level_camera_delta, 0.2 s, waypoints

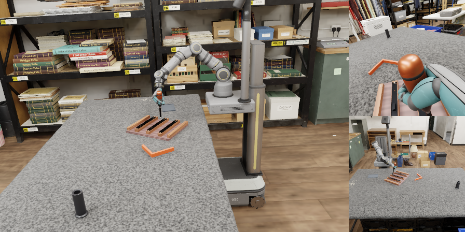R -104 582 1720, 53 63 -57, -81 20 -55, 0, tips 13 34 102, 18 40 103, 5 36 102. Base. Camera 743, -2 36 93, 100 6 0

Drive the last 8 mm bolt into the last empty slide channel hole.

R510489431480485496500t498518492i498485492m499497498 B500500500
